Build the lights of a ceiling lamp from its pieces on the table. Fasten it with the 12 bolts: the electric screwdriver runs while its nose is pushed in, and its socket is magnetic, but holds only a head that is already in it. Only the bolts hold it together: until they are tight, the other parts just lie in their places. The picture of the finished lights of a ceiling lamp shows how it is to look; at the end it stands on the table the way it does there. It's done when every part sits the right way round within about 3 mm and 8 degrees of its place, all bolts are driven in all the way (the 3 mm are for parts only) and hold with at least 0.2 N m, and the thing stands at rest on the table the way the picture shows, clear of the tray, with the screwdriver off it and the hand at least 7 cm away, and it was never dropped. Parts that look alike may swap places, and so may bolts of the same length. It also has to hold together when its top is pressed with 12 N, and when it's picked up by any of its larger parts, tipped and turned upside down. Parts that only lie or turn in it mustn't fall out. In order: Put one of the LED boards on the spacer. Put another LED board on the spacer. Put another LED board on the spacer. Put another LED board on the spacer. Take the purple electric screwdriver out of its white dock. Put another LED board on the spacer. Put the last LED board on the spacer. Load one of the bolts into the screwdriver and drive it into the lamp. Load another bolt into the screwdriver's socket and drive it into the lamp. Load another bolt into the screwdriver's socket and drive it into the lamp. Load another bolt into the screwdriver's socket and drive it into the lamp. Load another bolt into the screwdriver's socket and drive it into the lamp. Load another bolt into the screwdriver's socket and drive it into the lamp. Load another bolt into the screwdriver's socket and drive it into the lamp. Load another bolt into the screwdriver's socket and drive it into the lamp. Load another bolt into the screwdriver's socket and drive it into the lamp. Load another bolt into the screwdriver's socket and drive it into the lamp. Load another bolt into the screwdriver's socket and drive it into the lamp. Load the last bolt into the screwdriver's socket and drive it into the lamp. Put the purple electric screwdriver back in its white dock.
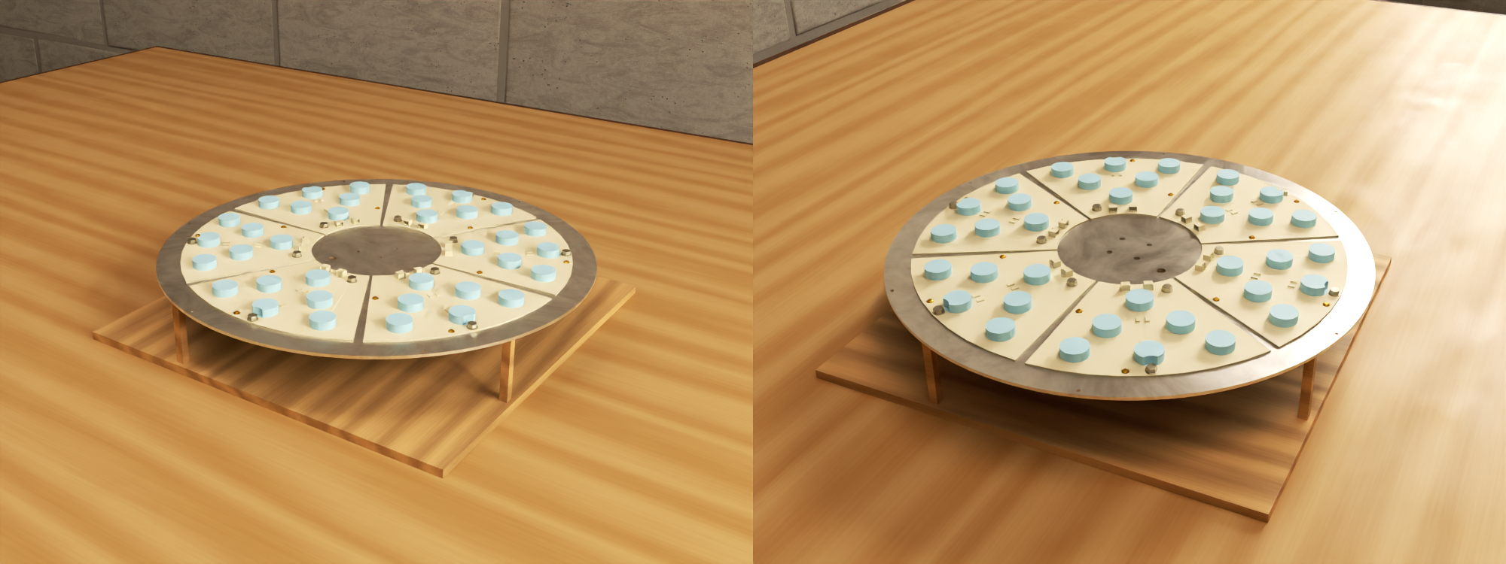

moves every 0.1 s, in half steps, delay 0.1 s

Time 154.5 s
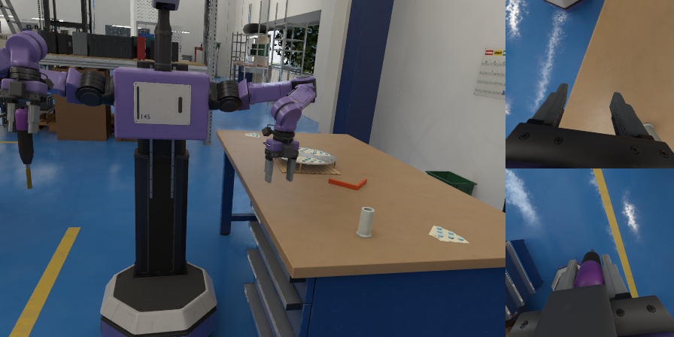C517 R354559489502596474400500495037e293528559 L528594532500600500592500540066e550526612

B580500501
R502498499 B580500501
L501500502 B578500501
B577500501
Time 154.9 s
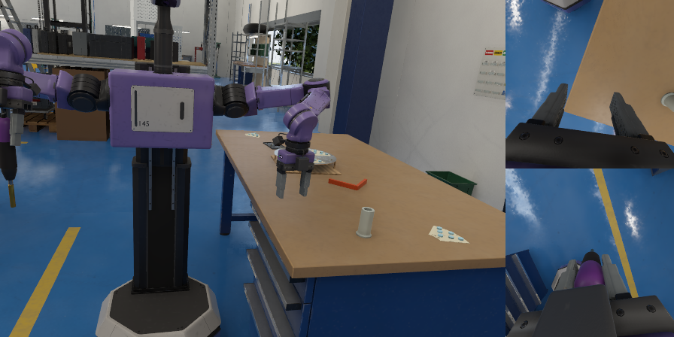C517 R361559458502597474400500495037e301528528 L535594501500600500592500540066e558526581

B575500501
B573500501
R498496501 L500500500 B570500500
B566500500
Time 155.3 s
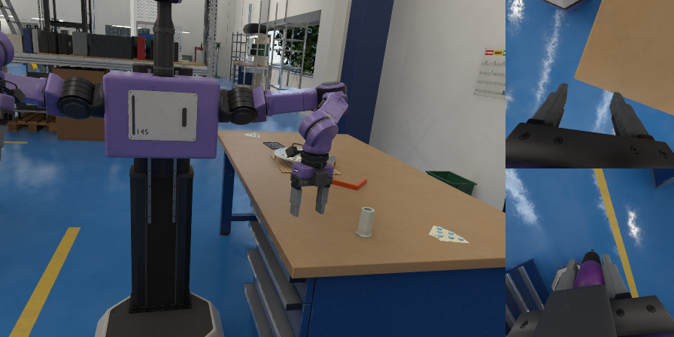C517 R368559428502597474400500495037e308528498 L542594472500600500592500540066e565526552

B562500500
B557500501
R500496504 L499498503 B551500501
B545500500
